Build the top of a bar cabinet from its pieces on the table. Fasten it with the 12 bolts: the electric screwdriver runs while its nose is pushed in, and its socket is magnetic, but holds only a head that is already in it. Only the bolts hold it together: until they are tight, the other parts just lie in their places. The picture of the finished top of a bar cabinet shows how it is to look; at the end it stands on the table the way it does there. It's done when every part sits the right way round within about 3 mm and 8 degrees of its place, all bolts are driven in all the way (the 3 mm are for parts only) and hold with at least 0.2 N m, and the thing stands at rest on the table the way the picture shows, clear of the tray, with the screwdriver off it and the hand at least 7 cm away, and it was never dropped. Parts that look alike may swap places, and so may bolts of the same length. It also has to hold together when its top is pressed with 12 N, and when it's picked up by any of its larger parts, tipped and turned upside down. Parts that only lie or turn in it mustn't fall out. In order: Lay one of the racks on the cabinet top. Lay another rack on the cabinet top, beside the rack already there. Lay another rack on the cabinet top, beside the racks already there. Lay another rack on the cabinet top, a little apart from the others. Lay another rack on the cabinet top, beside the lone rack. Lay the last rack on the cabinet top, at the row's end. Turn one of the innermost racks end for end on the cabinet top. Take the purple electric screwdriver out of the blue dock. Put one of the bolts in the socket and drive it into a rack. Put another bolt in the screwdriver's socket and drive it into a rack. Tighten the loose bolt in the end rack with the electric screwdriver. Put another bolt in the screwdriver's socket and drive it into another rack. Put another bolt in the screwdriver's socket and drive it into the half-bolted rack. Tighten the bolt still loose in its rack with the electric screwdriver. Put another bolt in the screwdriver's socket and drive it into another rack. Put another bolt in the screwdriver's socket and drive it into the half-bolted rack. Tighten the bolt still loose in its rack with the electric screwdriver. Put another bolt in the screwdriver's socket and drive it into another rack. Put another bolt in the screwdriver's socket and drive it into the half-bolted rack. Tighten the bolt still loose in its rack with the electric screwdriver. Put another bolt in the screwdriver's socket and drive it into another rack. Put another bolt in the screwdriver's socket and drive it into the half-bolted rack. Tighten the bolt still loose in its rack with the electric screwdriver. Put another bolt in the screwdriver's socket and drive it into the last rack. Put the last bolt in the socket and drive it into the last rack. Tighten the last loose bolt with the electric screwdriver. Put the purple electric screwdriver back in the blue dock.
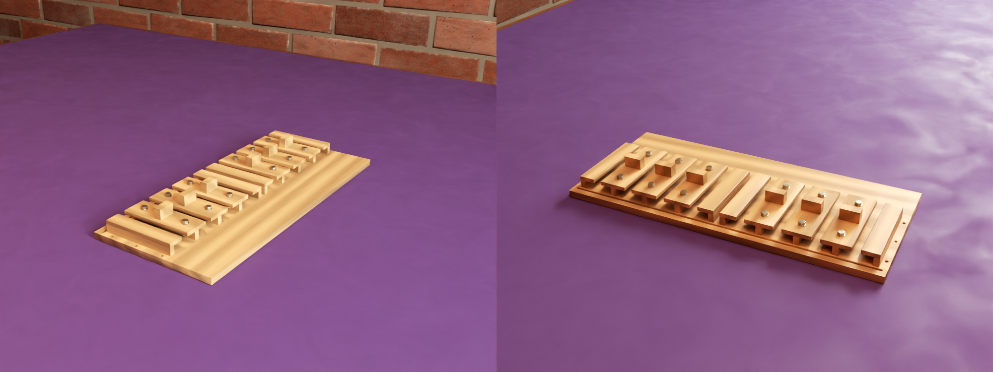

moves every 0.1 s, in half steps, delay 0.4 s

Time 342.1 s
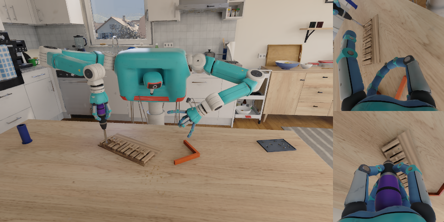C524 R420592448500600500595501470029t500479623i521500622m500521622r479500622e357525481 L513610455422561510513500599000t500505610i584500617m500494611r416500617e614561488

Rt499520489i477507488m491468480r531506481
Rt499520489i477507488m491469480r531506481
Rt499520489i477507488m491469481r531506481
Rt499520489i477507488m491469480r531506481
Rt499520489i477507488m491468480r531506481
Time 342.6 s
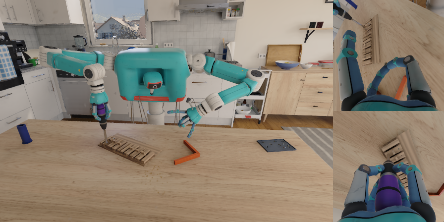C524 R420592448500600500595501470029t500479623i521500622m500521622r479500622e357525481 L513610455422561510513500599000t500505610i584500617m500494611r416500617e614561488

Rt499520489i477507488m491468480r531506481
Rt499520489i477507488m491469480r531506481
Rt499520489i477507488m491469481r531506481
Rt499520489i477507488m491469481r531506481
Rt499520489i477507488m491468480r531506481
Rt499520489i477507488m491468480r531506481
Rt499520489i477507488m491469480r531506481
Rt499520489i477507488m491469481r531506481
R499500502500496500500t499520489i477507488m491469481r531506481
R499498502500494500500t499520489i477507488m491468480r531506481
R495496503499494498500t499520489i477507488m491468480r532506481
R488496507498494493500t499520489i477507487m491469480r532506480
R476498510496496486500t499520489i477507487m491469480r532506480
R465500513492498477500t499520489i477507488m491469481r532506480
R458502515490498472500t499520489i477507488m491469481r532506480
R458504515490498470500t499520489i477507488m491469481r532506480
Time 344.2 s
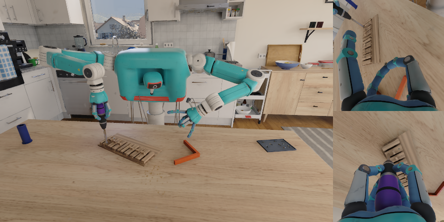C524 R419592448501600499596499473029t500479623i521500622m500521622r479500622e356525481 L513610455422561510513500599000t500505610i584500617m500494611r416500617e614561488

R460506515492500471500t499520489i477507488m491469481r532506480
R460510515490500470500t499520489i477507487m491469480r532506480e457506577
R461512513490500470500t499520489i477507487m491469480r532506480
R463514514490500470500t499520489i477507488m491468480r532506480
R467514511491500472500t499520489i477507488m491468480r532506480
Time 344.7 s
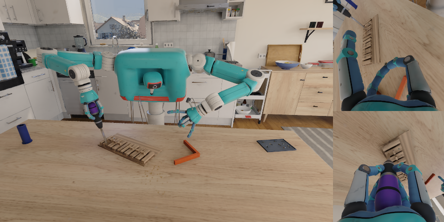C524 R411593451524597492594475476029t500479623i521500622m500521622r479500622e343528496 L513610455422561510513500599000t500505610i584500617m500494611r416500617e614561488

R476512510494500479500t499520489i477507487m491468480r532506480
R486506506495500488500t499520489i477507487m491468480r532506480
R495502503t499520489i477507488m491468480r531506481
Rt499520489i477507488m491468480r532506480
Rt499520489i477507488m491468480r532506480
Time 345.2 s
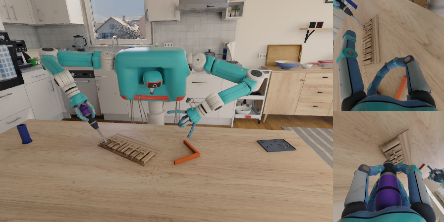C524 R401596454548586484584450479029t500479623i521500622m500521622r479500622e333529516 L513610455422561510513500599000t500505610i584500617m500494611r416500617e614561488

Rt499520489i477507488m491468480r532506480
Rt499520489i477507487m491468480r532506480
Rt499520489i477507487m491468480r532506480
Rt499520489i477507488m491468480r532506480
Rt499520489i477507488m491468480r532506480
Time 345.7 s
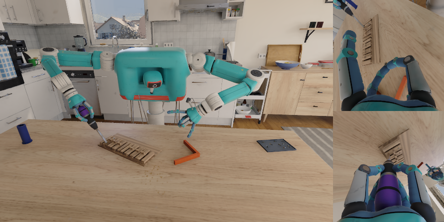C524 R400597454551584483582446480029t500479623i521500622m500521622r479500622e332530519 L513610455422561510513500599000t500505610i584500617m500494611r416500617e614561488

Rt499520489i477507488m491468480r532506480
Rt499520489i477507487m491468480r532506480
Rt499520489i477507487m491468480r532506480
Rt499520489i477507487m491468480r532506480
Rt499520489i477507488m491468480r532506480
Rt499520489i477507488m491468480r532506480
R502496501t499521489i477507488m491468480r532506480
R499492502t499521489i477507487m491468480r532506480
R495486503500500500500t499521489i477507487m491468480r532506480
R491478503t499521489i477507488m491468480r532506480
R494472505501500498500t499521489i477507488m491468480r532506480
R513468506501500496500t499521489i477507488m491468480r532506480
R536470506502500494500t499521489i477507488m491468480r532506480
R560472507502500492500t499521488i477507487m491468479r532506479
R577472506503500488500t499521488i477507487m491468479r532506479
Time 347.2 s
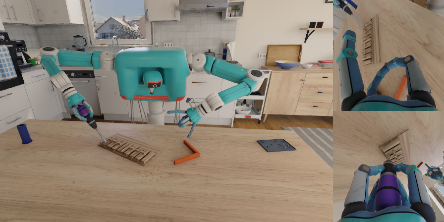C524 R399595455551584483582447480029t500479623i521500622m500521622r479500622e332529521 L513610455422561510513500599000t500505610i584500617m500494611r416500617e614561488

R586472506501500488500t499521489i477506487m491468479r532506480
R585474508501500488500t499521489i477506488m491468480r532506480
R585474508503500488500t499521489i477506488m491468480r532506480e519504449
R587474509504500487500t499521488i477506487m491468479r532506479
R587476509504500487500t499521488i477506487m491468479r532506479
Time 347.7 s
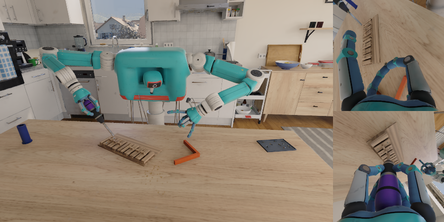C524 R410589456556581485579442479029t500479623i521500622m500521622r479500622e333529517 L513610455422561510513500599000t500505610i584500617m500494611r416500617e614561488

R585476508503498488500t499521489i477506488m491468480r532506480
R586474506503498488500t499521489i477506488m491468480r532506480e537502438
R586474506503500488500t499521488i477506487m491468479r532506479
R586476506503500488500t499521488i477506487m491468479r532506479
R581480507503500488500t499521489i477506488m491468480r532506480
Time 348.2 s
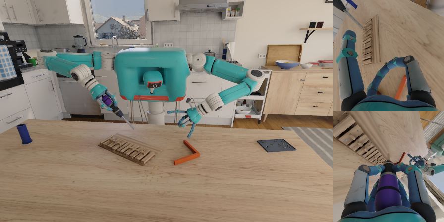C524 R434583458565575487572434477029t500479623i521500622m500521622r479500622e339531503 L513610455422561510513500599000t500505610i584500617m500494611r416500617e614561488

R579480507501500488500t499521489i477506487m491468480r532506480
R574484505500500492500t499521489i477506487m491468480r532506480e550502450
R564490502502500494500t499521488i477506487m491468479r532506479
R555496497t499521488i477506487m491468479r532506480
R547500495t499521488i477506487m491468479r532506480
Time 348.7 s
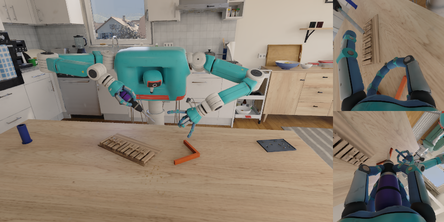C524 R457578459572568490565428475029t500479623i521500622m500521622r479500622e350533486 L513610455422561510513500599000t500505610i584500617m500494611r416500617e614560488

R540506497t499521489i477506487m491468480r532506480
R534508498t499521489i477506487m491468480r532506480
R526506497t499521489i477506487m491468480r532506480
R515502500t499521488i477506487m491468479r532506480
R508500500t499521488i477506487m491468479r532506480
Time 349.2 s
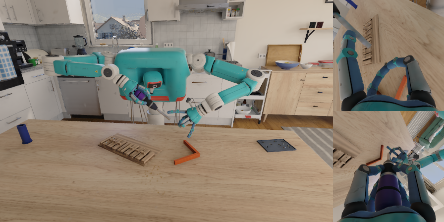C524 R474577459575565491562426474029t500479623i521500622m500521622r479500622e363535475 L513610455422561510513500599000t500505610i584500617m500494611r416500617e614561488

R504498501t499521489i477506487m491468480r532506480
Rt499521489i477506487m491468480r532506480
Rt499521489i477506487m491468480r532506480
Rt499521488i477506487m491468479r532506480
Rt499521488i477506487m491468479r532506480
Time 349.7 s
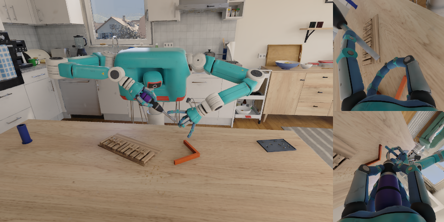C524 R480580458575565491562426474029t500479623i521500622m500521622r479500622e369537471 L513610455422561510513500599000t500505610i584500617m500494611r416500617e614561488

Rt499521489i477506487m491468480r532506480
Rt499521489i477506487m491468480r532506480
Rt499521489i477506487m491468480r532505480
Rt499521489i477506487m491468480r532505480
Rt499521488i477506487m491468479r532505480
Rt499521488i477506487m492468479r532505480
Rt499521489i477506487m491468480r532505480
Rt499521488i477506487m491468480r532505480
Rt499521489i476506487m491468480r532505480
Rt499521489i476506487m492468480r532505480
Rt499521488i476506487m492468479r532505480
R501496502t499521488i476506487m492468479r532505480
R501498502t499521488i476506487m492468480r532505480
R503500503t499521488i476506487m491468480r532505480
R505502504t499521488i476506487m492468480r532505480
R507504504t499521488i476506487m492468480r532505480
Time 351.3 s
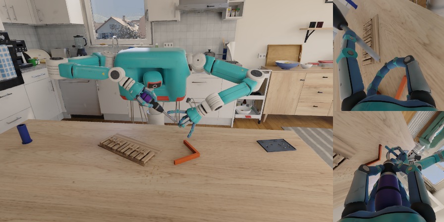C524 R480580458575565491562426474029t500479623i521500622m500521622r479500622e369537471 L513610455422561510513500599000t500505610i584500617m500494611r416500617e614561488

R507502504t499521488i476506487m492468480r532505480
R505500504t499521488i476506487m492468480r532505480
R503500503t499521488i476506487m492468480r532505480
R503500503498498501500t499521488i476506487m492468480r532505480
R503498503493494502500t499521488i476506487m492468480r532505480
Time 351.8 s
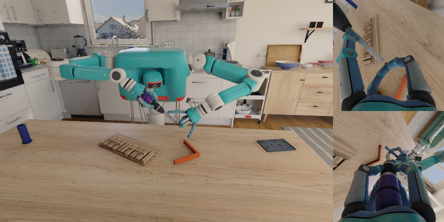C524 R482581458575565491562426474029t500479623i521500622m500521622r479500622e370539470 L513610455422561510513500599000t500505610i584500617m500494611r416500617e614561488

R501494502487490500500t499521488i476506487m492468480r532505480
R501494502485488500500t499521488i476506487m492468480r532505480
R502494501485488502500t499521488i476506487m492468480r532505480
R502494501485488502500t499521488i476506487m492468480r532505480
R500496500485486502500t499521488i476506487m492468480r532505480
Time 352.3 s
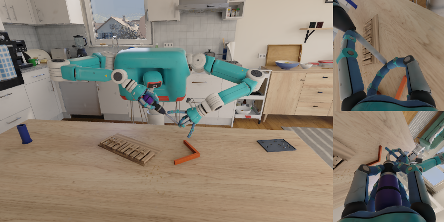C524 R483583459575566491563426477029t500479623i521500622m500521622r479500622e371539469 L513610455422561510513500599000t500505610i584500617m500494611r416500617e614561488

R498496499485486502500t499521488i476506487m492468480r532505480e502486499
R498496499485488502500t499521488i476506487m492468480r532505480 Le500498500
R499498502485488502500t499521488i476506487m492468480r532505480
Rt499521488i476506487m492469480r532505480
R498502506511508499500t499521488i476506487m492469480r532505480
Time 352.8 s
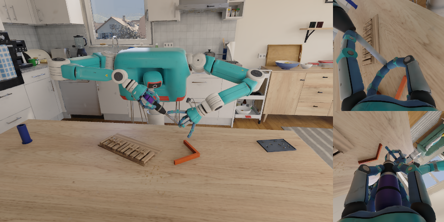C524 R483583459575565491565424495029t500479623i521500622m500521622r479500622e372538469 L513610455422561510513500599000t500505611i584500617m500494611r416500617e614561488

R499494502528524498500t499521488i476506487m492468480r532505480
R499494502539534495500t499521488i476506487m492468480r532505480
R499494502543538494500t499521488i476506487m492468480r532505480
R500494500543538494500t499521488i476506487m492468480r532505480 Lt500497498m500502499
R502496501543538494500t499521488i476506486m492468479r532505480
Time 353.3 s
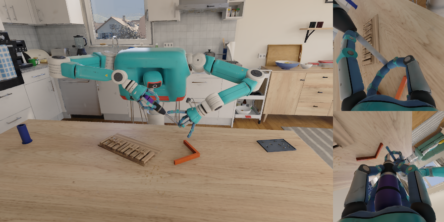C524 R483583459575565491566425503029t500479623i521500622m500521622r479500622e372536469 L513610455422561510513500599000t500506611i584500617m500494610r416500617e614561488

R502496501544538492500t499521488i476506486m492468479r531505480
R499494502533526495500t499521488i476506487m492468480r531505481
R501494502502500501500t499521488i476506487m492468480r531505481
R504492501474478505500t499521488i476506486m492468480r531505480
R506492502458466508500t499521488i476506486m492468480r532505480
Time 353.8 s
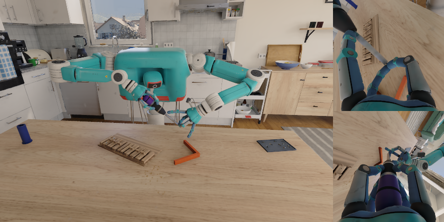C524 R483583458575565491555431453029t500479623i521500622m500521622r479500622e371541469 L513610455422561510513500599000t500505611i584500617m500496610r416500617e614561488

R503490503453460509500t499521488i476506486m492468479r532505480
R503492503453458509500t499521488i476506486m492468479r532505480
R504492501453458509500t499521488i476506486m492468479r532505480
R499496502518516497500t499521488i476506486m492468479r532505480
Rt499521488i476506486m492468479r532505480
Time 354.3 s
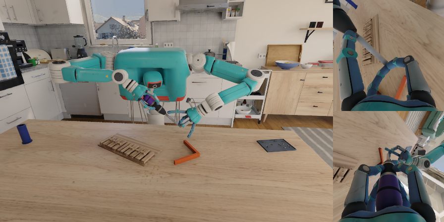C524 R484583458574566491557430457029t500479623i521500622m500521622r479500622e372541469 L513610455422561510513500599000t500505611i584500617m500496610r416500617e614561488

R495498503t499521488i476506486m492468479r531505480
Rt499521488i476506486m492468479r531505480
Rt499521488i476506486m492468479r532505480
Rt499521488i476505486m492468479r532505480
Rt499521488i476505486m492468479r532505480
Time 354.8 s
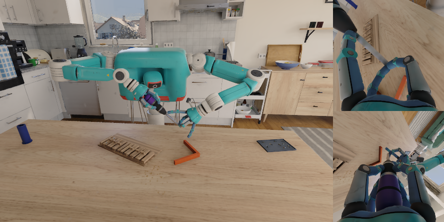C524 R484583459573567491562428469029t500479622i521500622m500521622r479500622e373540468 L513610455422561510513500599000t500505611i584500617m500496610r416500617e614561488

R498492501t499521488i476505486m492468479r531505480
R493488502t499521488i476505486m492468479r531505480
R489486501498498499500t499521488i476505486m492468479r532505480
R487484500497498497500t499521488i476505486m492468480r532505480
R487484500495496496500t499521488i476505486m492468479r532505480
R489486501495496496500t499521488i476505486m492468479r532505480
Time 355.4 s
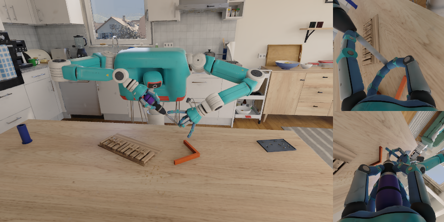C524 R483582459573567491562428469029t500479622i521500622m500521622r479500622e373540469 L513610455422561510513500599000t500505611i584500617m500496610r416500617e614561488

R492488500496496499500t499521488i476505486m492468479r532505480
R496490501498498499500t499521488i476505486m492468479r532505480
Rt499521488i476505486m492468479r532505480
Rt499521488i476505486m492468479r532505480
Rt499521488i476505486m492468479r532505480
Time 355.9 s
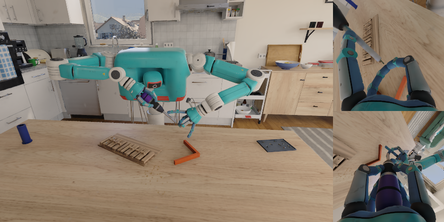C524 R481580458575565491561426473029t500479622i521500622m500521622r479500622e369538471 L513610455422561510513500599000t500505611i584500617m500496610r416500617e614561488

Rt499521488i476505486m492468479r532505480
Rt499521488i476505486m492468479r532505480
Rt499521488i476505486m492468479r532505480
Rt499521488i476505486m492468479r532505480
Rt499521488i476505486m492468479r532505480
Rt499521488i476505486m492468479r532505480
Rt499521488i476505486m492468479r532505480
Rt499521488i476505486m492468479r532505480
R496496501t499521488i476505486m492468479r532505480 L502496501t500499499i501500499m500502499r499500500
R489498503t499521488i476505486m492468479r532505480 L506492502t500502500i505500497m500498500r495500497
R476498503499500502500t499521488i476505486m492468479r532505480 L515486500t500507500i510500493m500493501r491500493
R460496501500500506500t499521488i476505486m492468479r532505480 L525480499t500508500i511500492m500491501r491500493
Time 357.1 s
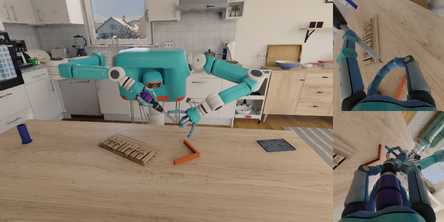C524 R480579458575565491562426474029t500479622i521500622m500521622r479500622e368538471 L513610455422561510513500599000t500505611i584500617m500496610r416500617e614561488

R447492495502500515500t499521488i475505486m492468479r532505480 L538480497501498496500t500504500m500495501r492500493
R441484489503500524500t499521488i475505486m492468479r532505480e478452519 L556484495505494491500i505500496r495500496
R438480484504500528500t499521488i475505486m492468479r532505480 L573494494510490486500
R436480483504500530500t499521488i475505486m492468479r532505480 L587504494512488481500
R436484483503500532500t499521488i475505486m492468480r532505480 L595512495514484479500
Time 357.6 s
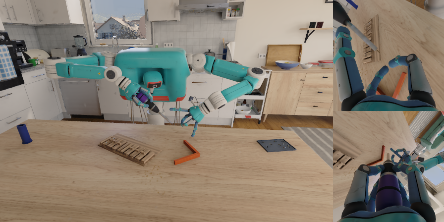C524 R474580458573568491564428474029t500479622i521500622m500521622r479500622e365537473 L517607455422562510513500599008t500511611i593500611m500490610r407500611e616558490

R439482480503500532500t499521488i475505486m492468479r532505480 L600508492513482477500
R443486481504500530500t499521488i475505486m492468479r532505480 L600508494513484477500
R442488483504500530500t499521488i475505486m492468479r532505480 L598510491513484479500
R443492481503500532500t499521488i475505486m492468480r532505480 L598510493511482478500
R445496482503500532500t499521488i475505486m492468480r532505480 L600508494511480478500
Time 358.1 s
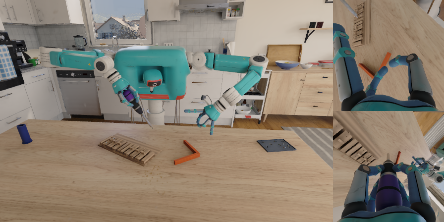C524 R456577453552585494581449472029t500479622i521500622m500521622r479500622e360525478 L539608453431572509500488599008t500511611i597500608m500489611r404500608e621544498

R447498482506500531500t499521488i475505486m492468480r532505480 L600508494511480478500
R447500480506500531500t499521488i475505486m492468480r532505480 L598508493509480478500
R449504481504500530500t499521488i475505486m492468480r532505480 L598508493509480478500
R453508484502500528500t499521488i475505486m492468480r532505480 L600510494509480478500
R462512487501500523500t499521488i475505486m492468480r532505480e513492498 L599510496507478477500
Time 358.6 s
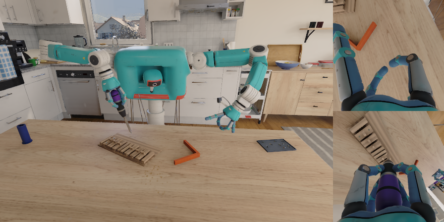C524 R440577448525597497592475470029t500479622i521500622m500521622r479500622e361518479 L566612451446584507480480596008t500511611i597500608m500489611r404500608e622532504

R479520494500500515500t499521488i475505486m492468480r532505480 L597510495505478476500
R492520498500500506500t499521488i475505486m492468480r532505480 L596510493504478478500
R498512499t499521488i475505486m492468480r532505480 L598506491504478478500
R499508502t499521488i475505486m492468480r532505480 L598510493504478478500
Rt499521488i475505486m492468480r532505480 L598512493502478478500
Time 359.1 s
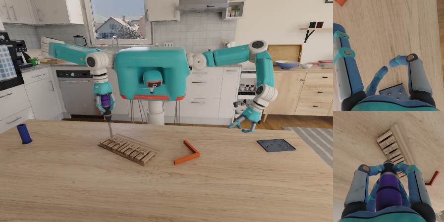C524 R428581443501600501595499470029t500479622i521500622m500521622r479500622e364516477 L593616449463593504458479588008t500511611i597500608m500489611r404500608e622526506

Rt499521488i475505485m492468480r532505480 L598512493502476478500
Rt499521488i475505485m492468480r532505480 L598512493500476479500
Rt499521488i475505485m492468480r532505480 L596510493500478479500
Rt499521488i475505485m492468480r532505480 L591510495500478479500
Rt499521488i475505486m492468480r532505480 L578508496499480483500
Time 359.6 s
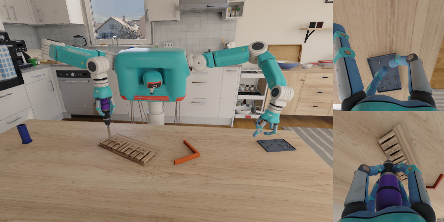C524 R427584443500600501595501470029t500479622i521500622m500521622r479500622e365518477 L620619446481598502437486576008t500511611i597500608m500489611r404500608e622528507

Rt499521488i475505486m492468480r532505480 L555504497498486487500
Rt499521488i475505485m492468480r532505480 L532500499
Rt499521488i475505485m492468480r532505480 L515498500499498496500
Rt499521488i475505485m492468480r532505480
Rt499521488i475505485m492468480r532505480 L499496502500500500500
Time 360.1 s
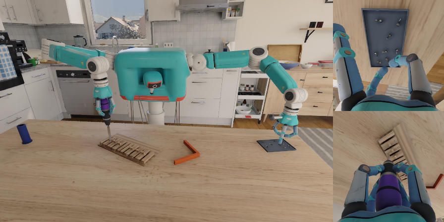C524 R427584443500600501595501470029t500479622i521500622m500521622r479500622e365518477 L644623444498600500422498562008t500511611i597500608m500489611r404500608e622535505

Rt499521488i475505485m492468480r532505480
Rt499521488i475505485m492468480r532505480 L499496502
Rt499521488i475505485m492468480r532505480
Rt499521488i475505485m492468480r532505480
Rt499521488i475505485m492468480r532505480
Rt499521488i475505485m492468480r532505480
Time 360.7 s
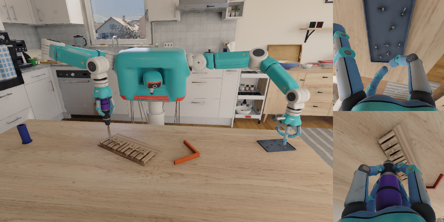C524 R427584443500600501595501470029t500479622i521500622m500521622r479500622e365518477 L647623444500600500421500561008t500511611i597500608m500489611r404500608e622536504

Rt499521488i475505485m492468480r532505480
Rt499521488i475505485m492468480r532505480
Rt499521488i475505485m492468480r532505480
Rt499521488i475505485m492468480r532505480
Rt499521488i475505485m492468480r532505480
Rt499521488i475505485m492468480r532505480
Rt499521488i475505485m492468480r532505480
Rt499521488i475505485m492468480r532505480
Rt499521488i475505485m492468480r532505480
Rt499521488i475505485m492468480r532504480
Rt499521488i475505485m492468480r532504480
Rt499521488i475505485m492468480r532504480
Rt499521488i475505485m492468480r532504480
Rt499521488i475505485m492468480r532504480
Rt499521488i475505485m492468480r532504480
Rt499521488i475505485m492468480r532504480
Rt499521488i475505485m492468480r532504480
Rt499521488i475505485m492468480r532504480
Rt499521488i475505485m492468480r532504480
Rt499521488i475505485m492468480r532504480
Rt499521488i475505485m492468480r532504480
Rt499521488i475505485m492468480r532504480
Rt499521488i475505485m492468480r532504480
Rt499521488i475505485m492468480r532504480
Rt499521488i475505485m492468480r532504480
Rt499521488i475505485m492468480r532504480
Rt499521488i475505485m492468480r532504480
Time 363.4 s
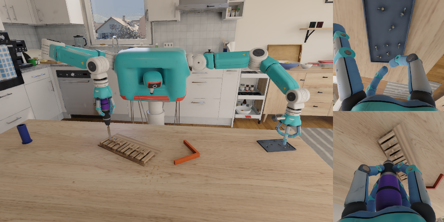C524 R427584443500600501595501470029t500479622i521500622m500521622r479500622e365518477 L647623444500600500421500561008t500511611i597500608m500489611r404500608e622536504

Rt499521488i475505485m492468480r532504480
Rt499521488i475505485m492468480r532504480
R500500500t499521488i475505485m492468480r532504480
R500504500t499521488i474505485m492468480r532504480
R502506501t499521488i474505485m492468480r532504480
R502504501t499521488i474505485m492468480r532504480
R502506501t499521488i474505485m492468480r532504480
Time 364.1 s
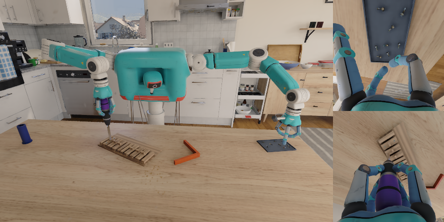C524 R427584443500600501595501470029t500479622i521500622m500521622r479500622e365518477 L647623444500600500421500561008t500511611i597500608m500489611r404500608e622536504

R499506502t499521488i474505485m492468480r532504480
R499504502t499521488i474505485m492468480r532504480
R499500502t499521488i474505485m492468480r532504480
R501500502t499521488i474505485m492468480r532504480
Rt499521488i474505485m492468480r532504480
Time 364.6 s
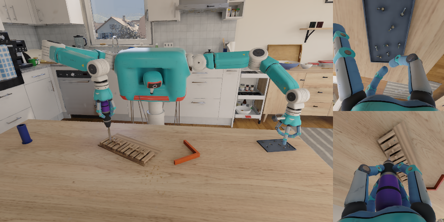C524 R427587443500600501595501470029t500479622i521500622m500521622r479500622e365519476 L647623444500600500421500561008t500511611i597500608m500489611r404500608e622536504

R502498501t499521488i474505485m493468480r532504480
R502498501t499521488i474505485m493468480r532504480
R501498502t499521488i474505485m493468480r532504480
R499498502t499521488i474505485m493468480r532504480
R499498502t499521488i474505485m493468480r532504480
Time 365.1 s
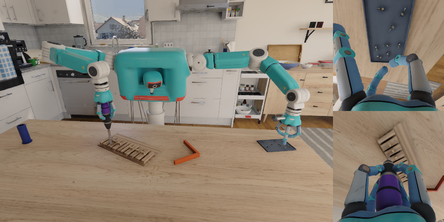C524 R427589443500600501595501470029t500479622i521500622m500521622r479500622e365520476 L647623444500600500421500561008t500511611i597500608m500489611r404500608e622536504

R499498502t499521488i474505485m493468480r532504480
R501498502t499521488i474505485m493468480r532504480
R499500502t499521488i474505485m493468480r532504480
R499494502t499521488i474505485m493468480r531504480
Rt499521489i474505485m493469481r531504481
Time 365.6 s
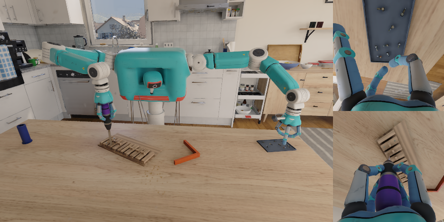C524 R427590443500600501595501470029t500479622i521500622m500521622r479500622e365521475 L647623444500600500421500561008t500511611i597500608m500489611r404500608e622536504

Rt499521488i474505485m493468480r532504480
Rt499521488i474505485m493468480r532504480
Rt499521488i474505485m493468480r532504480
Rt499521488i474505484m493468480r532504480
Rt499521488i474505484m493468480r532504480
Rt499521488i474505484m493468480r532504480
Rt499521488i474505484m493468480r531504480
Rt499521488i474505484m493468480r531504480
Rt499521488i474505484m493468480r532504480
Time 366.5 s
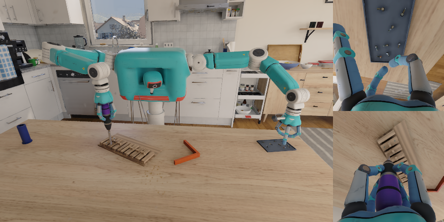C524 R427590443500600501595501470029t500479622i521500622m500521622r479500622e365521475 L647623444500600500421500561008t500511611i597500608m500489611r404500608e622536504

Rt499521488i474505485m493469480r532504480
Rt499521488i474505484m493468480r532504480
Rt499521488i474505484m493468480r531504480
Rt499521488i474505484m493468480r531504480
Rt499521488i474505484m493468480r532504480
Rt499521488i474505484m493468480r532504480
Rt499521488i474505484m493468480r532504480
Rt499521488i474504484m493468480r531504480
Rt499521488i474504484m493468480r531504480 L499500502
Rt499521488i474504484m493468480r532504480 L499504502
Rt499521488i474504484m493468480r532504480 L499514502500502500500
